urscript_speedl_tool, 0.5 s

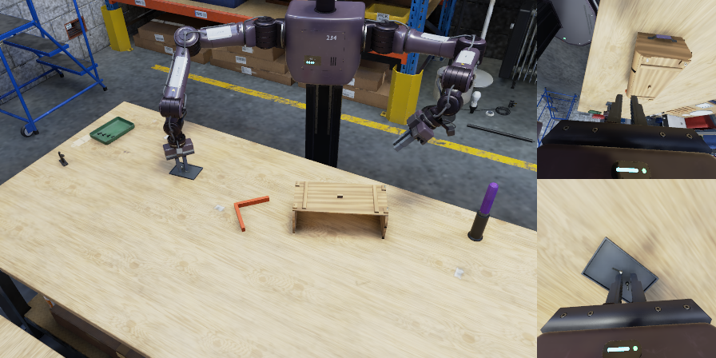R -393 1174 1440, 0 100 0, -93 0 -36, 14. L 387 930 1225, -64 76 6, -10 -1 -100, 14. Base. Camera 1189, -3 65 76, 100 4 0

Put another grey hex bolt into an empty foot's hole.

speedl(in_tool([-0.001, 0.001, -0.007, 0.00, 0.00, 0.00]), a=5) # right
rq_move(255) # right
speedl(in_tool([0.000, 0.000, 0.000, 0.00, 0.00, 0.00]), a=5) # left
rq_move(222) # left
set_base([0.000, 0.000, 0.000])
